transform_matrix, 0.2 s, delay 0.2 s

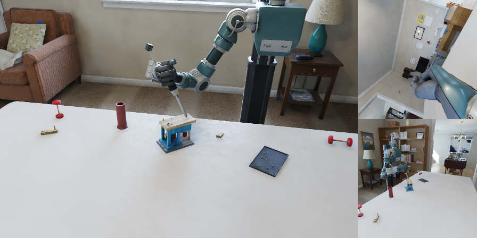R 504 -368 314, 32 87 38, 94 -35 0, 0, tips 36 65 102, 20 41 65, 5 39 66, -9 33 65, -23 32 65. Base. Camera 1442 -235 662, -85 -12 -51, -15 99 1
matrix: -0.126 0.937 0.325 0.504 -0.354 -0.348 0.868 -0.368 0.927 -0.005 0.375 0.314; gripper: 0.000; thumb: 0.036 0.065 0.102; index: 0.020 0.041 0.065; middle: 0.005 0.039 0.066; ring: -0.009 0.033 0.065; little: -0.023 0.032 0.065
base: 0.000 0.000 0.000

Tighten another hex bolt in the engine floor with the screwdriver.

matrix: -0.125 0.937 0.325 0.503 -0.353 -0.348 0.868 -0.368 0.927 -0.007 0.374 0.317; thumb: 0.034 0.068 0.101; index: 0.021 0.046 0.055; middle: 0.005 0.044 0.055; ring: -0.010 0.039 0.047; little: -0.023 0.040 0.045
